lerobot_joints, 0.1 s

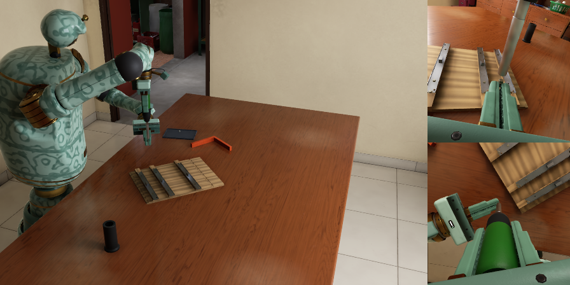R joints 127 6 -100 100 142 -95 118, 401 40 259, 1 -1 -100, 0 -100 1, 34. L joints 30 48 -47 116 120 -45 124, 400 51 102, 8 -96 -27, -100 -9 0, 2. Torso joints 262. Base. Camera 504 -1623 937, 9 89 -45, 100 -10 1
{"right_j1.pos": 126.8, "right_j2.pos": 5.5, "right_j3.pos": -100.4, "right_j4.pos": 100.1, "right_j5.pos": 142.3, "right_j6.pos": -94.5, "right_j7.pos": 118.4, "right_grip.pos": 31, "left_j1.pos": 30.2, "left_j2.pos": 47.8, "left_j3.pos": -47.3, "left_j4.pos": 115.8, "left_j5.pos": 120.4, "left_j6.pos": -44.5, "left_j7.pos": 124.0, "left_grip.pos": 2, "t1.pos": 262.1, "forward.pos": 0.0, "left.pos": 0.0, "turn_left.pos": 0.0}

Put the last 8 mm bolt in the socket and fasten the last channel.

{"right_j1.pos": 126.4, "right_j2.pos": 5.4, "right_j3.pos": -100.5, "right_j4.pos": 100.4, "right_j5.pos": 141.7, "right_j6.pos": -94.1, "right_j7.pos": 118.5, "right_grip.pos": 0, "left_j1.pos": 30.1, "left_j2.pos": 47.8, "left_j3.pos": -47.3, "left_j4.pos": 115.9, "left_j5.pos": 120.4, "left_j6.pos": -44.5, "left_j7.pos": 123.9, "left_grip.pos": 0, "t1.pos": 262.2, "forward.pos": 0.0, "left.pos": 0.0, "turn_left.pos": 0.0}
